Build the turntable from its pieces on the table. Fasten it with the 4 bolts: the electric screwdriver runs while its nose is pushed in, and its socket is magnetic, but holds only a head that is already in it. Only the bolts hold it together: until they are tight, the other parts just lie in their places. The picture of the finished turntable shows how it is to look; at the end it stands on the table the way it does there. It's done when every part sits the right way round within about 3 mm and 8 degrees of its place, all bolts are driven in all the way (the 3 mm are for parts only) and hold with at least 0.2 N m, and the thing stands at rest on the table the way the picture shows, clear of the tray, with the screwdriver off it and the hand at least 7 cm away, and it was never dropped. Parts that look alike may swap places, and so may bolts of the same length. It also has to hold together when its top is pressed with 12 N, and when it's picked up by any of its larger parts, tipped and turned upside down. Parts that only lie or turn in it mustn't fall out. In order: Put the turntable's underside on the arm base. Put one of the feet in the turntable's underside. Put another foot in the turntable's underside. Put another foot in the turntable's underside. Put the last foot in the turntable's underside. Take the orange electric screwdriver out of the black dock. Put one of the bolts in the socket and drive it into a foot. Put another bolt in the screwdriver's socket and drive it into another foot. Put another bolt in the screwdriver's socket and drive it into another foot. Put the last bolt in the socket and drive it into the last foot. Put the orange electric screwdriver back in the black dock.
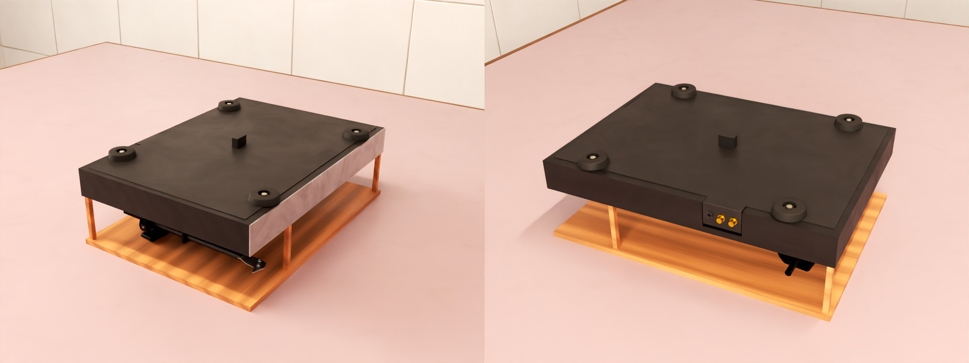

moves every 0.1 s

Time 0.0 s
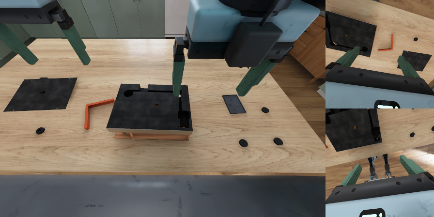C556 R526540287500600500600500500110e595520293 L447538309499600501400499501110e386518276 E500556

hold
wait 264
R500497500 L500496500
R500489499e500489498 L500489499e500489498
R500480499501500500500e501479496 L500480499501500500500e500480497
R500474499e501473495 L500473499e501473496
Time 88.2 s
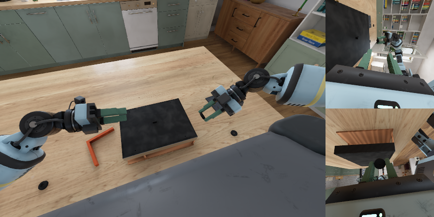C553 R543601316427564476540511409031e640544281 L473581305594517529520403489044e383585223 E482553

R447482491492502515500 L489491495490497478500
R448481492493502515500e483506524 L494494497494498488500
R449481492493502514500
R449481492492502514500 L501499500500501499500
R449481491492501515500
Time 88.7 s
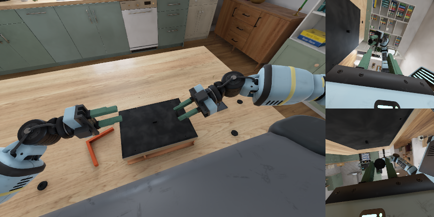C553 R515589311413539470535507407031e630548294 L470577303595500531500400500044e385590218 E482553

R449482492492501515500
R449481493492501514500e470521522
R449481494492501514500
R450481496492501514500
R459485497493501512500
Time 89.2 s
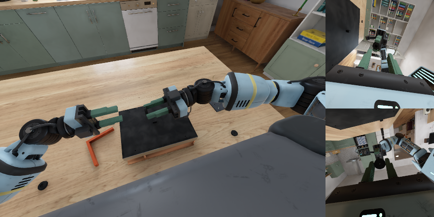C553 R487580307406510468533502406031e613561306 L470577303595500530500400500044e385590218 E482553

R470488498496501509500
R484493499498501505500 L500500500
R494498499499501502500
hold
hold
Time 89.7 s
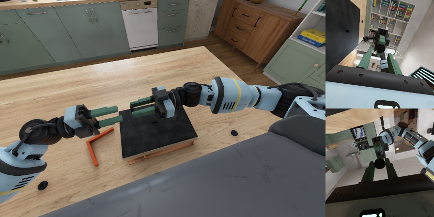C553 R479576307405501469531500405031e606567307 L470577303595500530500400500044e385590218 E482553

hold
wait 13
L501500501
L508498503
L516497506
L519498507
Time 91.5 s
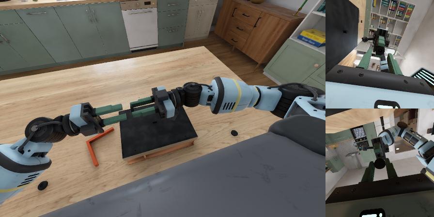C553 R479577307405501469531500405031e606567307 L474577305595500530500400499044e386590221 E482553

L518499506
L514499504
L510500503
L505500501
hold
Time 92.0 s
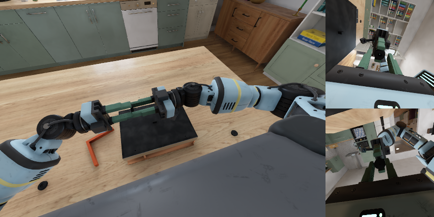C553 R479577307405501469531500405031e606567307 L480576307595500530500400499044e389591225 E482553

L500500500
L500500500500500500497
hold
L500500500500500500497
hold
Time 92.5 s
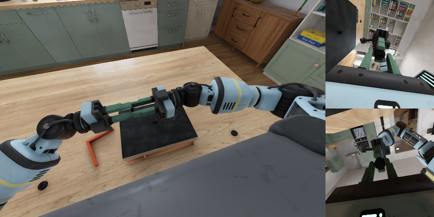C553 R479577307405501469531500405031e606567307 L480576307595500530500400499039e388591225 E482553

L500500500500500500497
hold
L500500500500500500497
hold
L500500500500500500497
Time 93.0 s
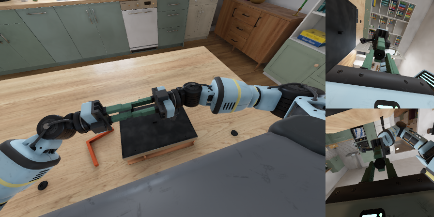C553 R479577307405501469531500405031e606567307 L480576307595500530500400499031e388591225 E482553

hold
L500500500500500500497
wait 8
R500500500500500500515
hold
hold
hold
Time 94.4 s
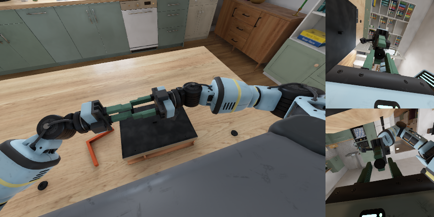C553 R479577307405501469531500405046e606567307 L480576307595500530500400499030e389591225 E482553

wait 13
R501500501 L499500500
R508500504 L493501497499500502500
R517500507e514494496 L487503493499500505500
R530504508501500496500 L491509488498501516500
R540509508503500492500 L501517485497502529500
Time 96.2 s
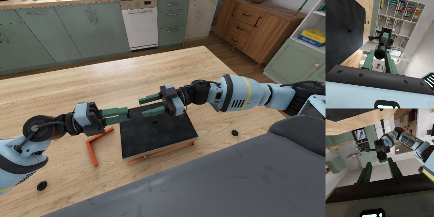C553 R489577309405505469531500405046e612564305 L477578303594517529517401502030e383585223 E482553

R547514507505500487500 L505519484497503536500
R548521503505499483500 L506522484496503538500
R547523501506499481500 L504522484495504538500
R547524500506500480500 L503521484494505538500
R549524501507500479500e524475479 L502520484493506538500
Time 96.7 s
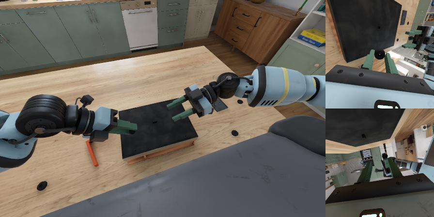C553 R514588311412538471531500405046e629549295 L479590294563576519576436504030e380563240 E482553

R550524502507500479500 L501518483493506537500
R550523502507500480500 L501517483492507536500
R549522502506499480500 L501515484491508535500
R549522502506499479500 L500512486492507530500
R549522502507500479500 L500509489493505523500
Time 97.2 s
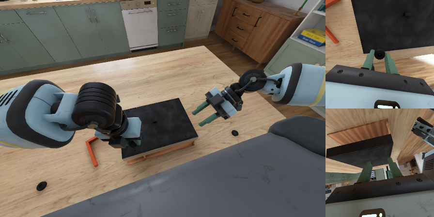C553 R541600311433571478531500405046e639542282 L479598286508600503600492498030e398550265 E482553

R550521501507500480500 L500505493496503513500
R550520502507499480500
R550520503506499479500 L500500499499500501500
R551520503506500479500
R552519503507500480500 L500500500500500500500
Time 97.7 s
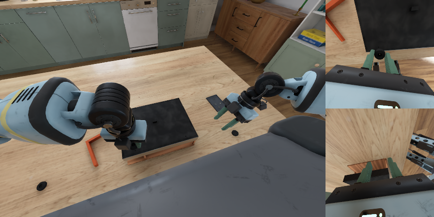C553 R569611313464593488531500405046e645541271 L480598285500600500600500497030e404548269 E482553

R552519502507500480500
R550518502506500480500
R549517502506500480500
R541515502505499483500
R531512501504499488500
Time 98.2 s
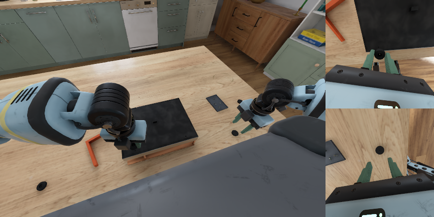C553 R594620314496600499532500405046e648540263 L479598285500600500600500497030e404548269 E482553

R517507501503500493500
R506502501501500497500
hold
hold
hold
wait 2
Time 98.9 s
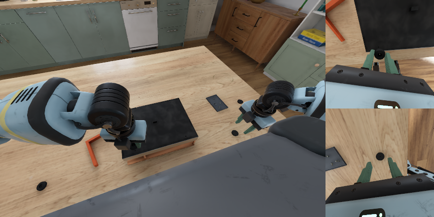C553 R597621314501600500532500405046e648540262 L479598285500600500600500497030e404548269 E482553

hold
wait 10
L499505500
L498512499e498503497
Re500502499 L497519498
L498523499
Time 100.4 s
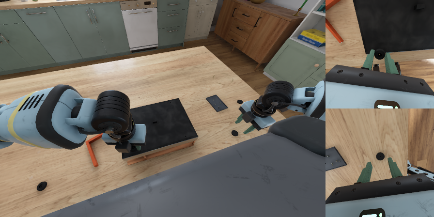C553 R597621314501600500532500405046e648540262 L479604284500600500600500497030e403549268 E482553

L499523499
L499516501e500505496
Re500500500 L499512500
L500505500
hold
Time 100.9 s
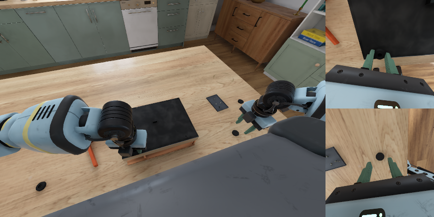C553 R597620314501600500532500405046e648540262 L478611284500600500600500497030e403555267 E482553

hold
hold
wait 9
L500501500
L500502500
hold
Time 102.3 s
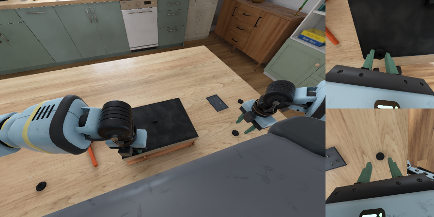C553 R597620314501600500532500405046e648540262 L478611284500600500600500497030e403555267 E482553

L500501500
L500502500
L500503500
L500500500
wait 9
L500500500500500500513
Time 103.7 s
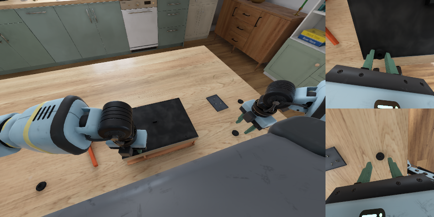C553 R597620314501600500532500405046e648540262 L478611284500600500600500497030e403555267 E482553

hold
hold
hold
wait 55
R499506500
R498516500
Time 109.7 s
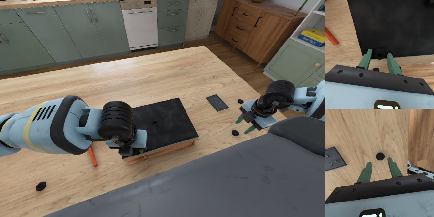C553 R597621314501600500532500405046e648540263 L478611284500600500600500497043e403555267 E482553

R499525499
R499529499
R499525500
R500518500
R500511499
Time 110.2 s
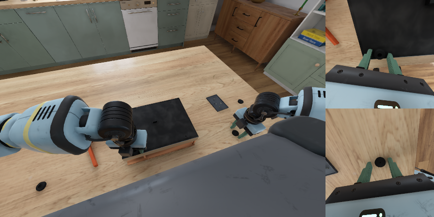C553 R596634313501600500532500405046e646542268 L478611284500600500600500497043e403555267 E482553

hold
hold
hold
R500500500500500500497
hold
hold
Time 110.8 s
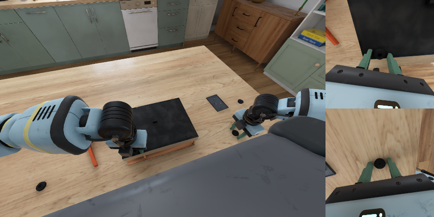C553 R596635313501600500532500405043e646543268 L478611284500600500600500497043e403555267 E482553

R500500500500500500497
hold
R500500500500500500497
hold
R500500500500500500497
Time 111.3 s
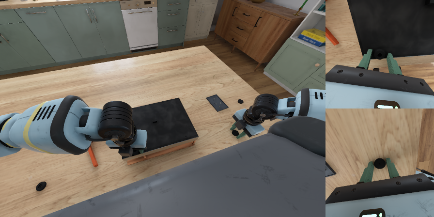C553 R596635313501600500532500405037e646543268 L478611284500600500600500497043e403555267 E482553

hold
R500500500500500500497
hold
R500500500500500500497
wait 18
R500497500 L500499500
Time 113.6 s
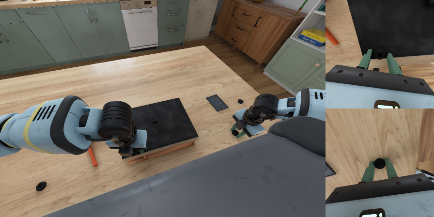C553 R596635313501600500532500405031e646543268 L478611284500600500600500497043e403555267 E482553

R500488500 L500494501
R498478501 L500488501500500499500
R487472500 L500479502501499495500
R474471499 L499473505503497489500
R462474499 L497475510506495478500
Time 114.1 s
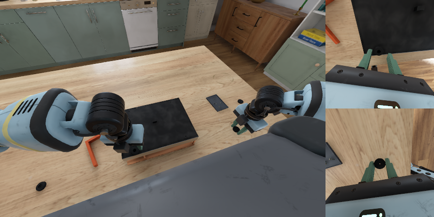C553 R590624313501600500532500405031e646541268 L478603285508600502600492499043e399552265 E482553

R455478500 L497479514508494469500
R453482499 L495480516509493465500
R453483498e479502538 L495480516508493464500
R454484498 L494479516507493463500e471520447
R454483499 L493478517506494463500
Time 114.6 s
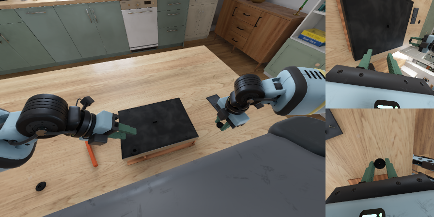C553 R566613313501600501532500405031e637543286 L476591293564575519575435505043e379562239 E482553

R453482497 L492476517506495463500
R453482497499500502500 L491476515505495463500
R453483497498500506500 L490477514504496463500
R452483497496500512500 L490478514504497465500
R449482497493500521500 L492482512503498471500
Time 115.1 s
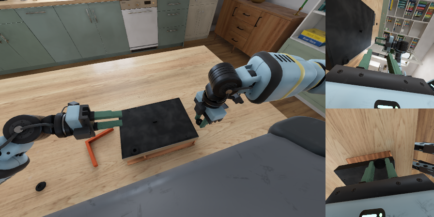C553 R540604311492600497532500405031e621542303 L471578301594519529519402502043e378577220 E482553

R446482496490500529500e499504501 L495487508502499479500
R446480495489500533500 L498494504501499489500
R446477495489500536500 L500498501501500496500
R448476495489500536500
R450476497488500536500
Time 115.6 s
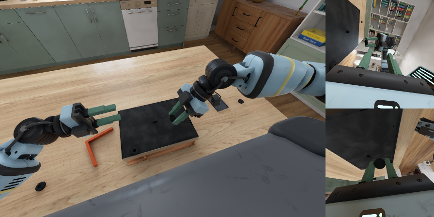C553 R511592308439576479532500405031e620548303 L469575303595500531500400499043e382585218 E482553

R451475498488500536500
R451476498489501536500
R453476498489501536500
R457477498490501533500
R466481499492501527500
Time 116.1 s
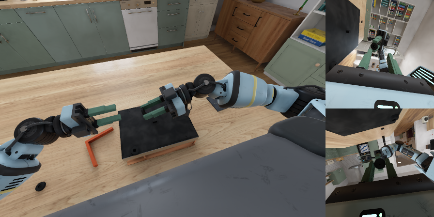C553 R486579306407520468532500405031e611569303 L469575303595500531500400500043e382586218 E482553

R476487500494501520500e478538491
R488494501496501511500
R497498501
hold
hold
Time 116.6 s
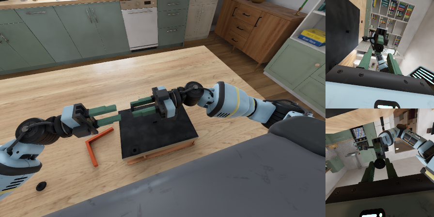C553 R479576307405500468532500405031e605580301 L469575303595500530500400500043e382586218 E482553

hold
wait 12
L502500501
L510501503
L518501505
L521501507
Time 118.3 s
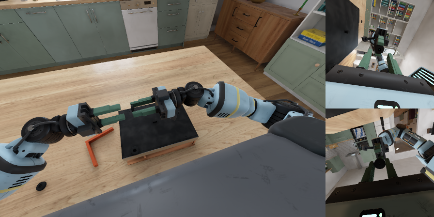C553 R479576307405501469531500405031e605580301 L473576304595500530500400500043e384587221 E482553

L520500506
L515500505
L510500503
hold
L501500500
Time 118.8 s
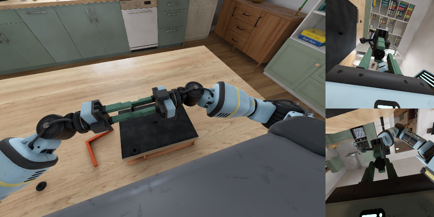C553 R479576307405500468532500405031e605580301 L480576307595500530500400499043e386588226 E482553

L500500500500500500497
hold
hold
L500500500500500500497
hold
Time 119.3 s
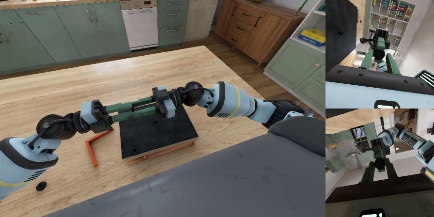C553 R479576307405500468532500405031e605580301 L480576307595500530500400499037e386588226 E482553

L500500500500500500497
hold
L500500500500500500497
hold
L500500500500500500497
hold
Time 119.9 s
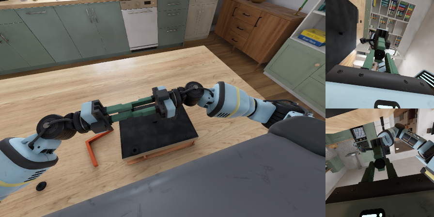C553 R479576307405500468532500405031e605580301 L480576307595500530500400499030e386588226 E482553

hold
hold
hold
hold
hold
hold
hold
hold
R500500500500500500515
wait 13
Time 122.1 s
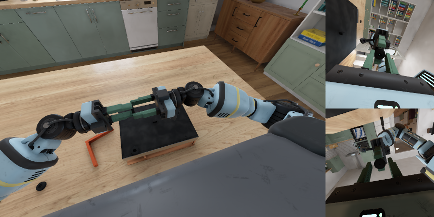C553 R479576307405500468532500405046e605580301 L480576307595500530500400499030e386588226 E482553

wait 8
R503500501 L497500499500500501500
R512500504 L489502498499500504500
R524501507501500498500 L485506500499500510500
R535503510503500492500 L489513509498501522500
R543505512505500485500 L493518517497503533500
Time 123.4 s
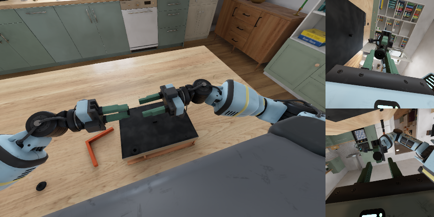C553 R489576309405506469531500405046e613576299 L476579308594516530517401501030e382579228 E482553

R547509512507500478500 L493519522496503537500
R549511512509500474500 L491520522495503538500
R550510511510500472500 L490520521494504539500
R551510511509500471500 L490519521494505538500
R552510512509500470500 L489518521493506538500
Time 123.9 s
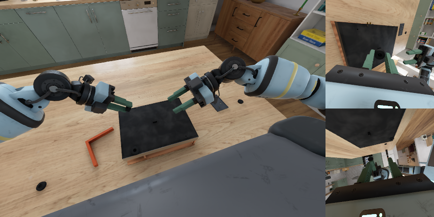C553 R515582315419553474531500405046e628554294 L471589319563576519576436505030e386556251 E482553

R552509513510499470500 L488517521492507537500
R553507513510499471500 L488515519492508536500
R554507513509500471500 L489513517492508533500
R554507512509500471500e504486497 L492509513493506526500
R554506512509499470500 L495506508495504518500
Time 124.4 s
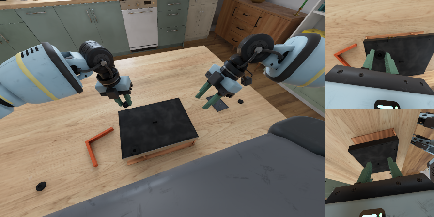C553 R544585322458590487531500405046e633544290 L465596329508600502600492498030e408541272 E482553

R552504512509499471500 L498503503498502509500
R547502511509499474500 L500500501
R537502509507499479500
R525502506504500486500
R512502503502500493500
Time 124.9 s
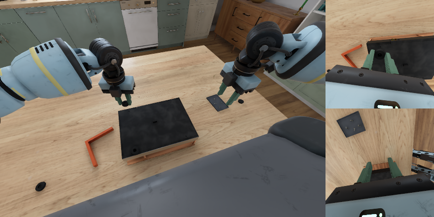C553 R567586327499600500531500405046e634541289 L465597330500600501600500497030e412540274 E482553

hold
hold
hold
hold
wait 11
L500501500
